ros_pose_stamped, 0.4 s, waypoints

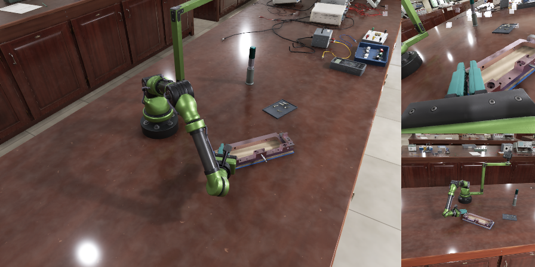R 365 -61 847, -37 91 -17, 93 38 -3, 11. Camera 727 -774 1572, -42 65 -63, 85 53 -2
pose: {position: {x: 0.3651, y: -0.0614, z: 0.8473}, orientation: {x: -0.434, y: -0.629, z: -0.352, w: 0.540}}
gripper: {position: 0.0106}

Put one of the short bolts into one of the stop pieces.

pose: {position: {x: 0.3653, y: -0.0604, z: 0.8428}, orientation: {x: -0.434, y: -0.629, z: -0.352, w: 0.540}}
gripper: {position: 0.0004}
